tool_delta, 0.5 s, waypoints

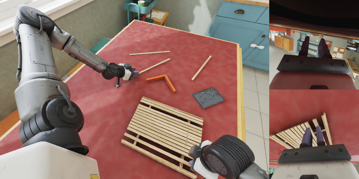R 221 488 34, 1 100 -1, -59 0 -81, 16. L 1 521 512, 73 50 47, -54 0 84, 29. Base. Head 69 54. Camera 553, 0 81 59, 100 0 0

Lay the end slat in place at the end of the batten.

R500500500500499500500 L483500468500500498500 B500500500 E500500
